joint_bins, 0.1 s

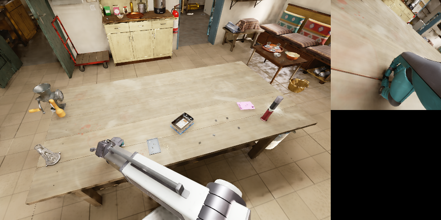R joints -39 68 118 -39 -55 81, 589 329 0, 0 0 -100, 93 -38 0, 0, tips 17 36 104, 19 58 104, 7 33 75, -8 29 68, -17 31 61. Torso joints 685. Base. Camera 30 151 904, 66 -19 -73, -27 -96 0

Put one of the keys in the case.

130 129 125 128 126 128 1 128 129 127 128 128 128 128 128 128 128 128 128 128 128 128 128 128 128 128
